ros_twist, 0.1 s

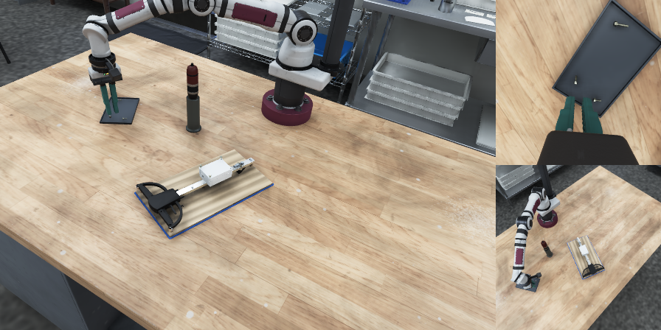R 377 -415 804, 1 1 -100, -88 47 0, 10. Camera 1030 378 1448, -68 -33 -66, -50 86 8

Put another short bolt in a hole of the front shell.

twist: {linear: {x: -0.002, y: -0.029, z: -0.052}, angular: {x: -0.09, y: 0.06, z: -0.02}}
gripper: {position: 0.010}
